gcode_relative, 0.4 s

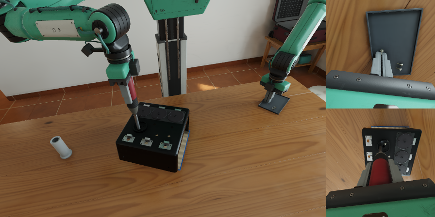R 516 -250 294, 0 1 -100, -97 26 0, 36. L 363 390 15, 0 0 -100, 93 37 0, 2. Camera 963 -194 624, -74 7 -67, 16 98 -8

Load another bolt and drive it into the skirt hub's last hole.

T1 G91 G1 X0.3 Y0.0 Z-1.9 A0.0 B0.0 C0.0 S0.4
T2 G91 G1 X0.0 Y0.0 Z0.0 A0.0 B0.0 C0.0 S0.0
